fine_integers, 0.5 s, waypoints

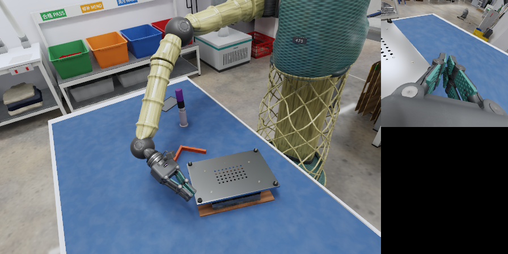R 963 -53 149, 5 90 -43, 100 -4 2, 6. Base. Camera 1326 318 831, -59 -53 -61, -61 78 -9
96303,-5314,14890,-15612,-15154,-10074,605,0,0,0

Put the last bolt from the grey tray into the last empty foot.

93579,-3127,13890,-15579,-15075,-9883,0,-13,0,6
